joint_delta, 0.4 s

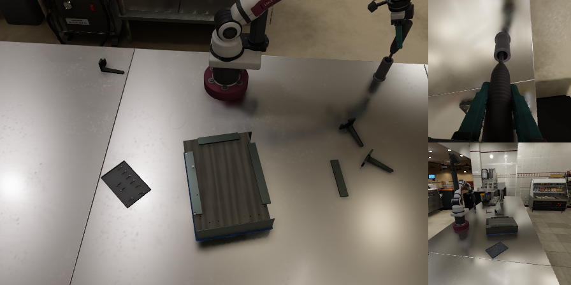R joints -102 49 57 -32 63 22, -79 605 189, 14 38 -91, -94 34 0, 32. Camera 981 36 1108, -54 -5 -84, -8 100 0

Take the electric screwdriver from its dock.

R530477407477647379468
